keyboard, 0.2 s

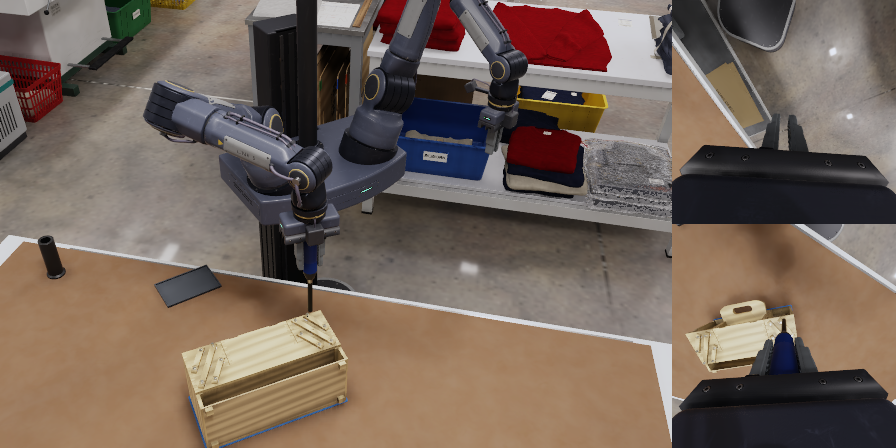R -38 881 1003, 0 100 0, 95 0 33, 30. L 418 874 1445, -1 100 0, 67 1 74, 11. Base. Camera 1186, 1 62 79, 100 -2 0

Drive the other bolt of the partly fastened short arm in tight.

R> f5 x29
